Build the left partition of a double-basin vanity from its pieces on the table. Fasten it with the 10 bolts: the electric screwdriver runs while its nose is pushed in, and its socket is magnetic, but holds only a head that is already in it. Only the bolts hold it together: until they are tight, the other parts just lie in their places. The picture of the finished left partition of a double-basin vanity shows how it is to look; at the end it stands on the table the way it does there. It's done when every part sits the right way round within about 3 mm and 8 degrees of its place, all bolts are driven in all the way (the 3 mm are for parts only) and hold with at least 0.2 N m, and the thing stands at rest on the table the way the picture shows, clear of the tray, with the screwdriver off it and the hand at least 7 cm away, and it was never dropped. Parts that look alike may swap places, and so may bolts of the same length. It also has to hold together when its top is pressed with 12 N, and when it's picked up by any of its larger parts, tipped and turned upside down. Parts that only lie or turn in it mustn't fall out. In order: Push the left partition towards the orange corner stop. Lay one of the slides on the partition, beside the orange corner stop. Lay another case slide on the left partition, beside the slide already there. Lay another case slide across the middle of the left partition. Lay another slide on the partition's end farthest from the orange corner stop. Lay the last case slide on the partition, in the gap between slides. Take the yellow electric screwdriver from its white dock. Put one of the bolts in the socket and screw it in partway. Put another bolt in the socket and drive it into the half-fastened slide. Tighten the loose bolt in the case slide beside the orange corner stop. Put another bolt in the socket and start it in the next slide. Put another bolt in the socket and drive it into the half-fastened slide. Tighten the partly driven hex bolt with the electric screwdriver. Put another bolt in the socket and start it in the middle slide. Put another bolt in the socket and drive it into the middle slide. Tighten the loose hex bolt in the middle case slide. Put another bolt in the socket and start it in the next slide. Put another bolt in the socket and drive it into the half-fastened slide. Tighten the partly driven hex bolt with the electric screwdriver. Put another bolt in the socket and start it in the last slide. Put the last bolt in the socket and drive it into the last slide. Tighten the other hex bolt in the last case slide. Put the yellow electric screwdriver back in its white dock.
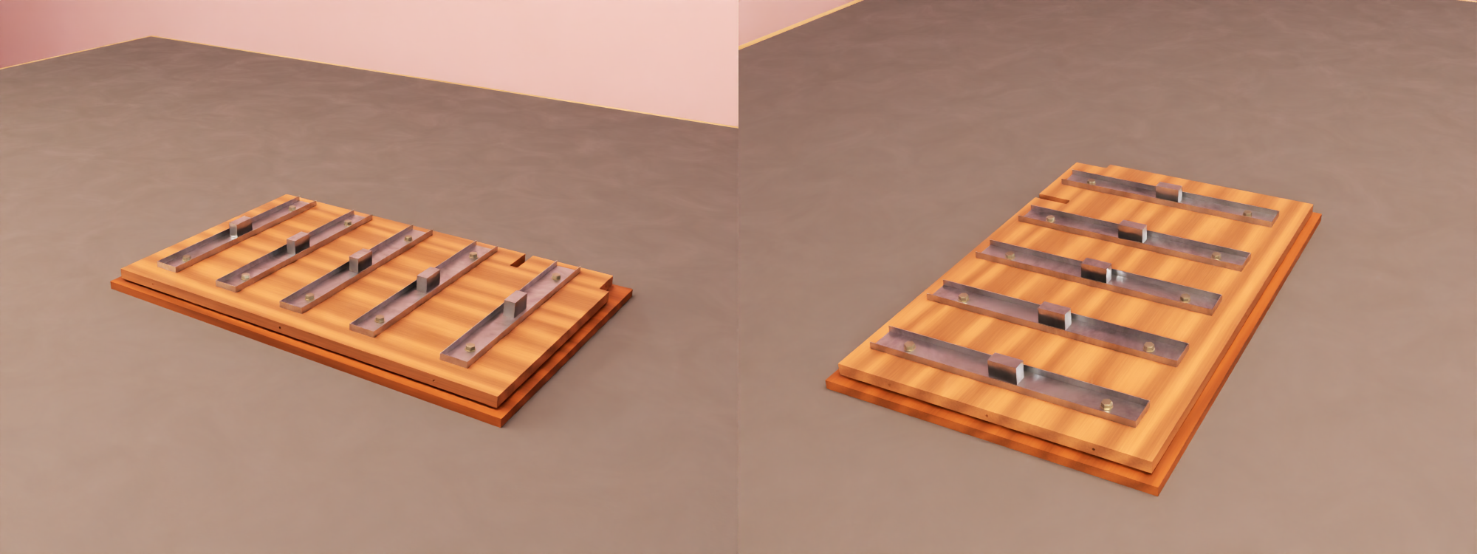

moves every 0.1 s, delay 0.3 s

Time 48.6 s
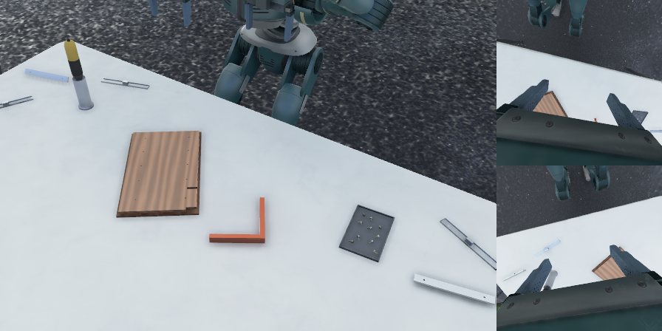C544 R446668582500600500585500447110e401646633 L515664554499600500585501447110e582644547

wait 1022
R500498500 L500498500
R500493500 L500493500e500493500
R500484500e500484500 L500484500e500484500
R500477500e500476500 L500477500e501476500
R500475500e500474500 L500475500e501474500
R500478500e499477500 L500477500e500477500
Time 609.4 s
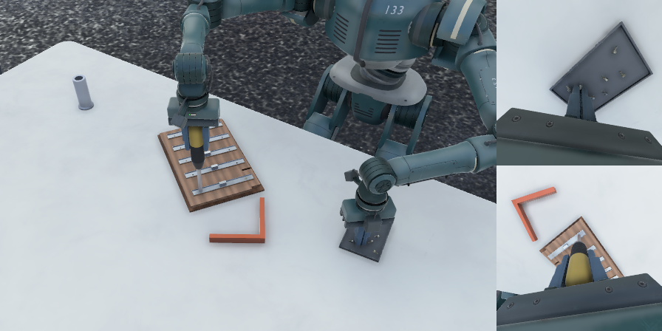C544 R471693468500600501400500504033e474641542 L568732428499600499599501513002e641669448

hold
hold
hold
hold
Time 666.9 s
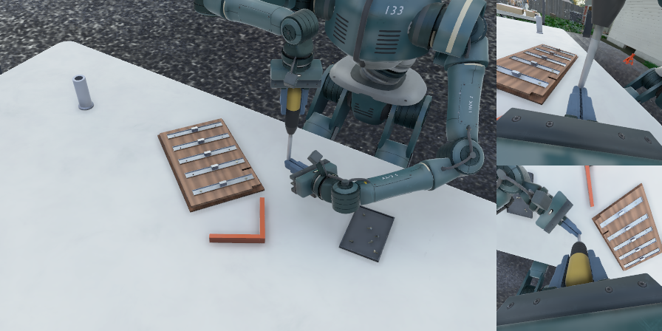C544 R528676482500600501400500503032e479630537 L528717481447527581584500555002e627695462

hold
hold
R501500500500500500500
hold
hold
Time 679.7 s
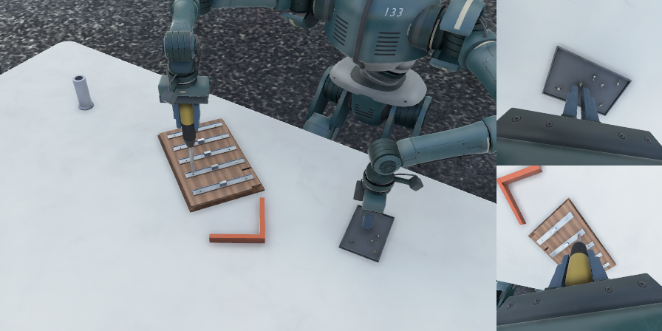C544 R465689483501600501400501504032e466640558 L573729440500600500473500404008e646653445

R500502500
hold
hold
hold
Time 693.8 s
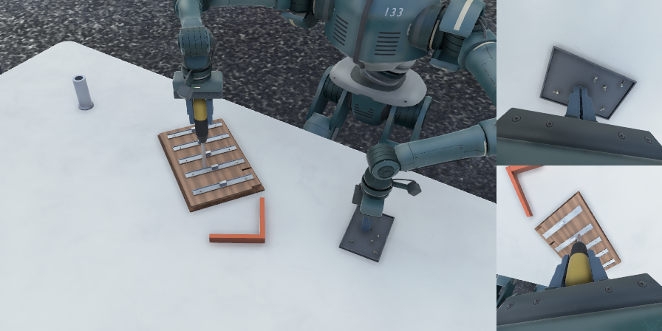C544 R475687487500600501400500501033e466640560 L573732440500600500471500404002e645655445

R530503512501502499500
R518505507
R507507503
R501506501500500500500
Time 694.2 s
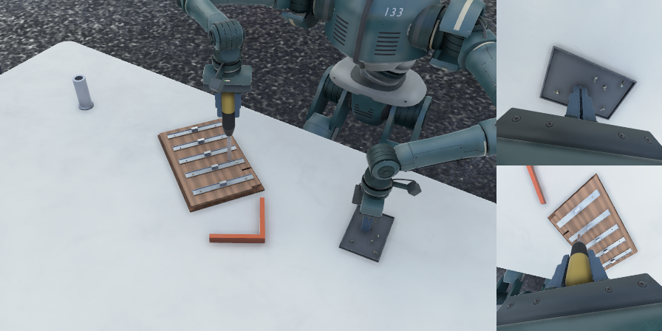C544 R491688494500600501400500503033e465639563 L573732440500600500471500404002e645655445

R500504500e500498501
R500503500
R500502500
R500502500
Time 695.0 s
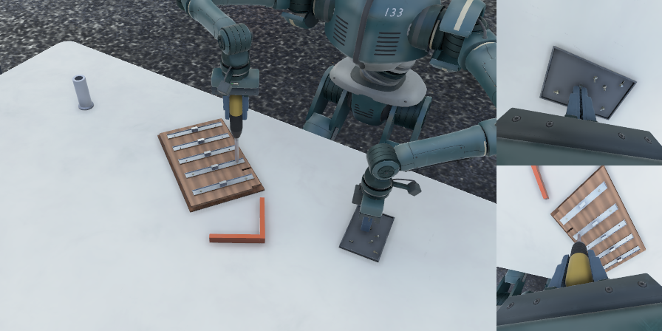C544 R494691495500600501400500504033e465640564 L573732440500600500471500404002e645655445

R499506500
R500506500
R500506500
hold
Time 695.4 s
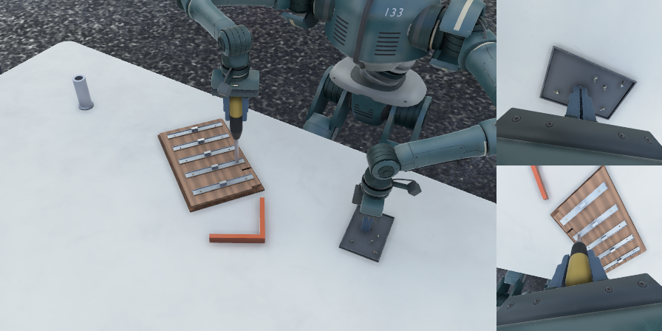C544 R494692495500600501400500504032e465640563 L573732440500600500471500404002e645655445

R500506501
hold
hold
hold
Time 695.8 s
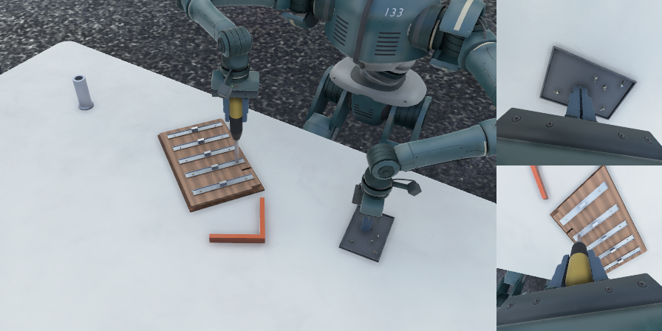C544 R494693495500600501400500504032e465641563 L573732440500600500471500404002e645655445

hold
hold
hold
hold
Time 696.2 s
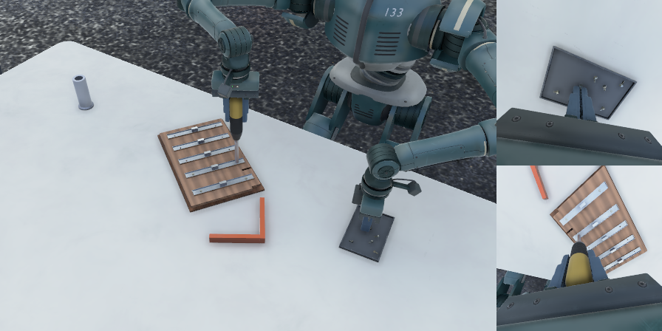C544 R494693495500600501400500504032e465641563 L573732440500600500471500404002e645655445

hold
hold
hold
hold
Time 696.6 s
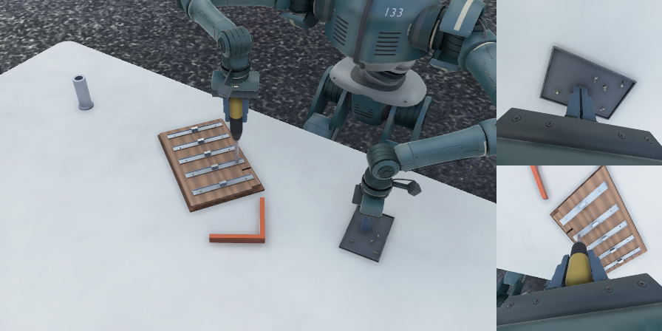C544 R494693495500600501400500504032e465641563 L573732440500600500471500404002e645655445

hold
hold
hold
hold
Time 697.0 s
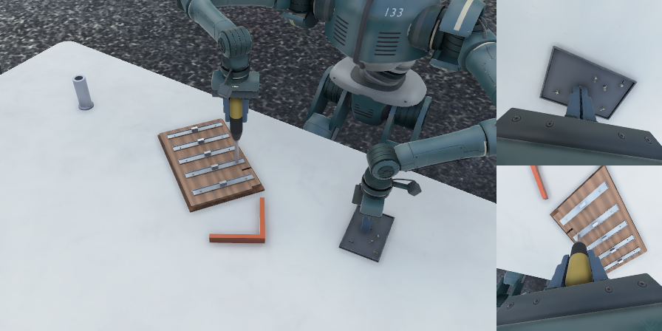C544 R494693495500600501400500503032e465641563 L573732440500600500471500404002e645655445

hold
R500502500
R499499501
R500498501
R500498501500498500500
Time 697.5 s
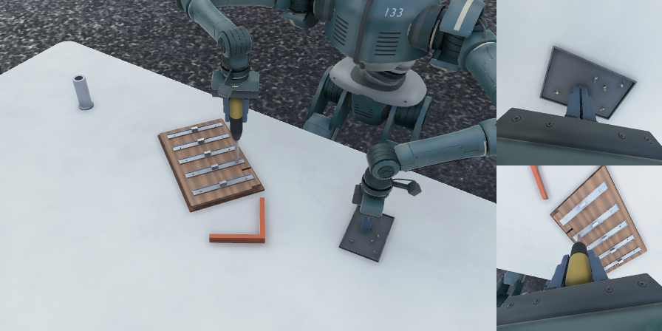C544 R494693495500600501400500504032e465641563 L573732440500600500471500404002e645655445

R500498501501497500500
R500497501501497500500
R500497501501498500500
R500496500501498500500
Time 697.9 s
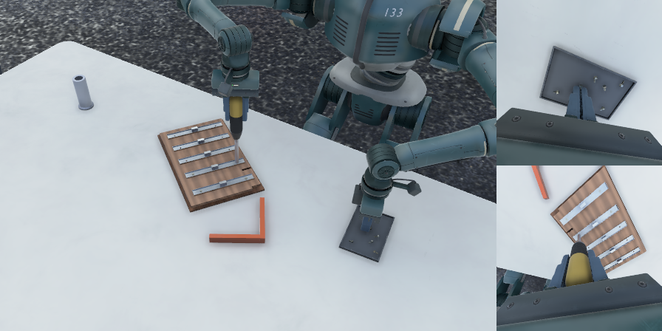C544 R494692495500600500400500502032e465641564 L573732440500600500471500404002e645655445

R500495500
R500496500500499500500
R500497499
hold
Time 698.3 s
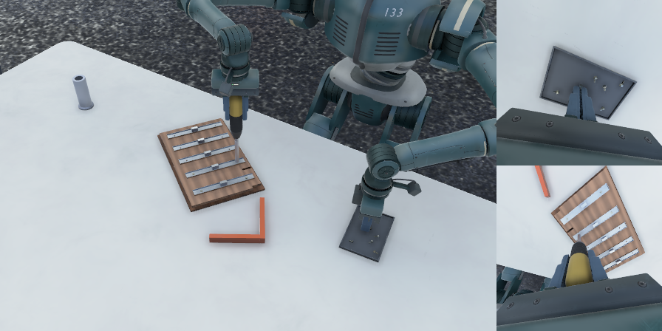C544 R494691495501600501400501499032e465641564 L573732440500600500471500404002e645655445

hold
hold
hold
hold
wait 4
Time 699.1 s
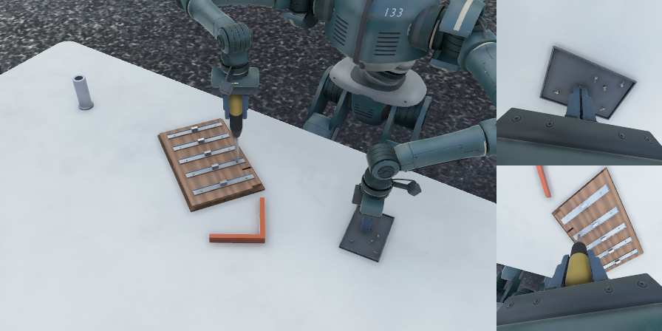C544 R494690495501600501400501498032e465640564 L573732440500600500471500404002e645655445

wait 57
L500500500
R500497500 L500497500
R500494500 L499491500500501500500
R501488500 L497482502502506501500
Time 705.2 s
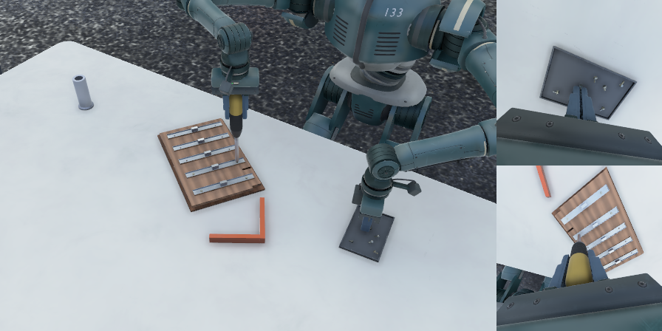C544 R494691495501600501400501498032e465640564 L573732440500600500471500404002e645655445

R503483499 L494477505504513503500
R508480496 L490478508506524506500
R515480493500501500500 L487482511508534509500
R521483492 L486487514509539511500
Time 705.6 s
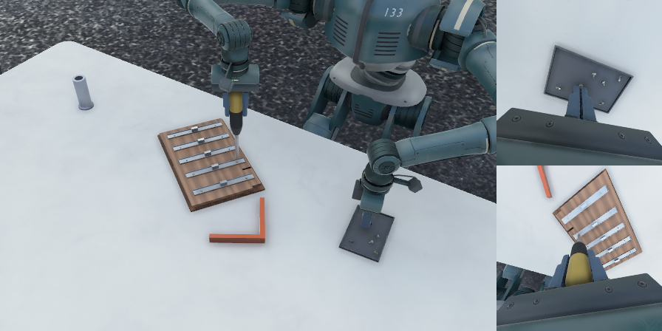C544 R494687495501600501400501498032e465639564 L572727441499600502465501406002e646654445

R523486491500501500500 L485490515508540513500
R524487491500501500500 L483492515506541515500
R525487491500502500500 L483493515506540517500e497506500
R526488491 L483493515505539519500
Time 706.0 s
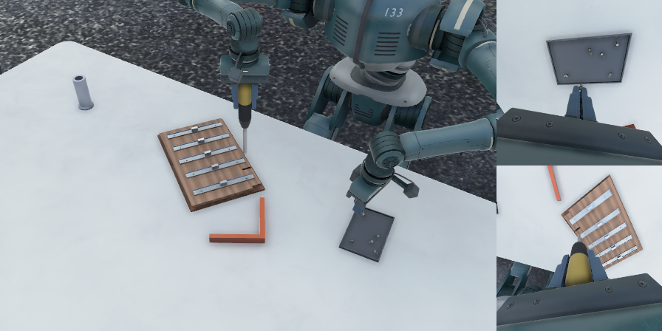C544 R501680492501600501400501499032e467636559 L567720446491598515425503434002e647653445

R526489492500501500500 L484492514504539521500
R526489491e512489482 L484493515502538522500
R526490491500501500500 L484494514501537524500
R526491491 L484495514500536525500
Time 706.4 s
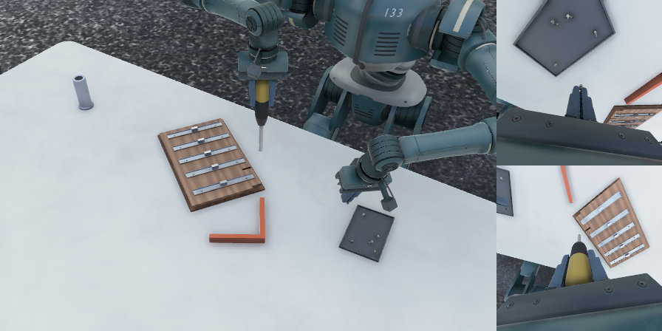C544 R511675489501600501400500501032e470633551 L561717452480593531403484484002e646656445

R525492492500501500500 L485496513500535527500
R523495493 L484497514499534528500
R519499494500501500500 L484497514498532530500
R511503496 L484498514496531531500
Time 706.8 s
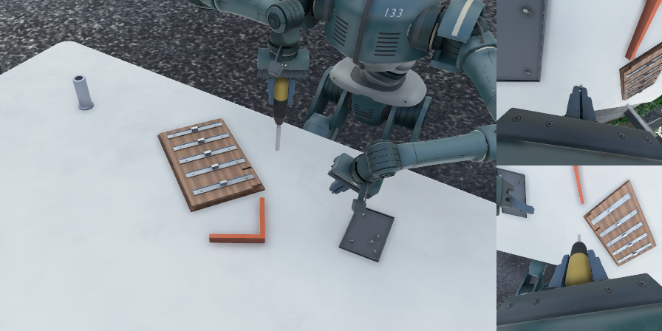C544 R522672485500600501400500503032e476629544 L554715457470584546418453533002e644662446

R503504498 L485500513496530532500
R500503500 L484501514495528533500
L485501514495526535500
L485501514494525536500
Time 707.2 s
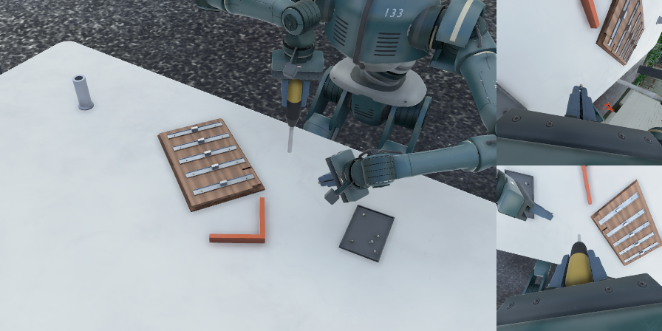C544 R528672483500600502400500504032e480627538 L548714462461571559468430564002e642670448

L485501513493523537500
L485502513492521538500
L485503513492519539500
L484503514492517539500
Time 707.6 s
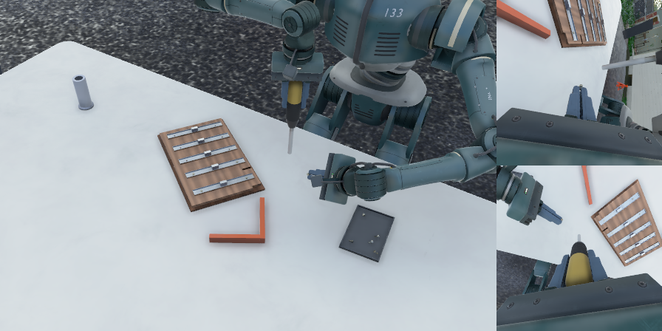C544 R528673483500600502400500504032e480628538 L541715468454555570529435570002e638679451

L484503514491515538500
L485503516492511532500
L486503518494508524500
L488501516497504514500
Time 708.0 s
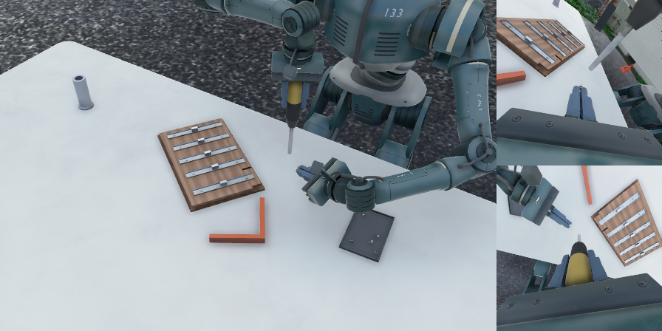C544 R528673483500600502400500504032e480628538 L534716473449536578573472562002e633690456

L492500511
L496500506
hold
hold
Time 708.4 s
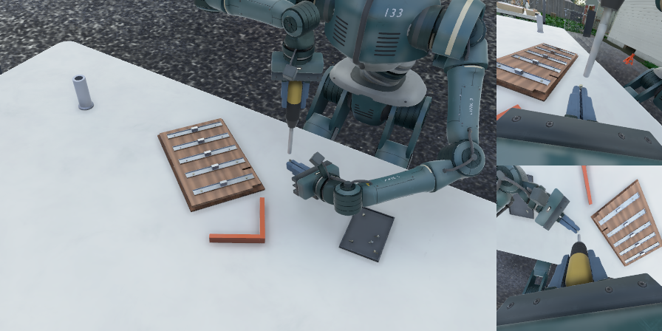C544 R528673483500600502400500504032e480628538 L529717480447527581584500555002e628696461

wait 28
R500500499
R499502497
R499503496
R499503496
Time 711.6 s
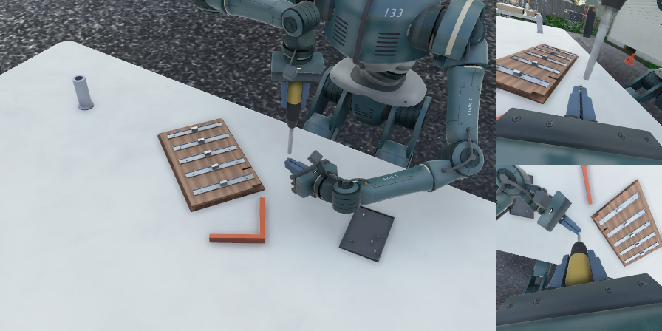C544 R528673483500600502400500504032e480628538 L528717481447527580583500555002e628697462

R499503497
R499504498
R499503499
R500502500
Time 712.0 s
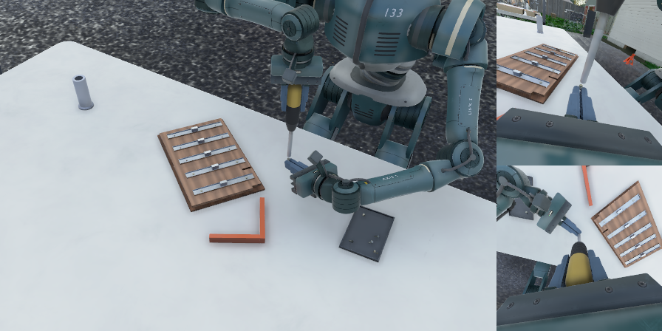C544 R528674481500600502400500504032e480629538 L528717481447527580583500555002e628697462

R500502501500496500500
R500501501500487500500
R500500500500473500500 L500499500
R500500500500458500500
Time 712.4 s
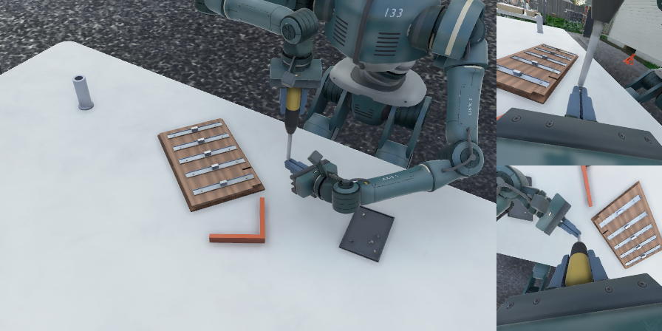C544 R528676481500600502400500503032e480630537 L528717481447527580583500555002e628697462

R500500500500449500500
R500500500500445500500e499505499
R500500500500444500500
R500500501500444500500
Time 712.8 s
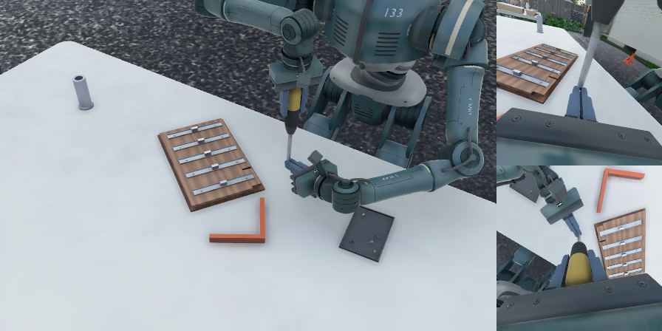C544 R527676481500600501409500459032e480631537 L528717481447527580583500555002e628697462

hold
R500500501501507500500
R500500500501536500500
R500500500500547500500
